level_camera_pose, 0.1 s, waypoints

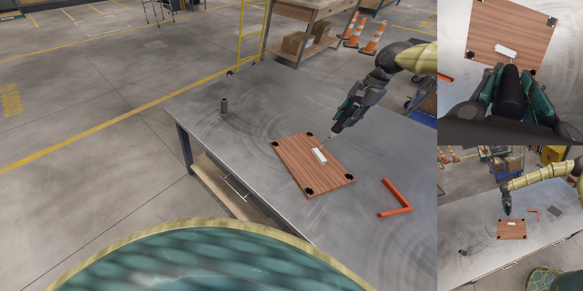R 492 467 522, -12 99 -6, -33 2 94, 34. Camera 663, 0 77 64, 100 0 0
R623617381488599494467502594034

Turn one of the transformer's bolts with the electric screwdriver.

R623618381489599495467502594000
